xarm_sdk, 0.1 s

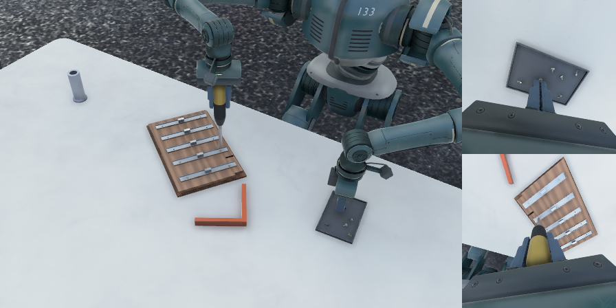R 446 -189 952, -1 0 -100, 55 -84 -1, 33. L 462 196 789, 0 -1 -100, 97 23 0, 2. Base. Camera 1266 364 1692, -62 -39 -68, -54 84 1
right.set_servo_cartesian([446.3, -188.5, 952.4, -179.6, 0.2, 33.2])
right.set_gripper_position(251)
left.set_servo_cartesian([461.7, 195.9, 789.2, -179.8, 0.3, 103.6])
left.set_gripper_position(14)
base.move(0.0, 0.0, 0.0)

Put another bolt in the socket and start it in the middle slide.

right.set_servo_cartesian([445.4, -179.6, 972.4, -179.6, 0.2, 33.2])
right.set_gripper_position(2)
left.set_servo_cartesian([460.6, 184.0, 811.2, -178.4, 4.3, 91.6])
left.set_gripper_position(3)
base.move(0.0, -0.1, 0.0)
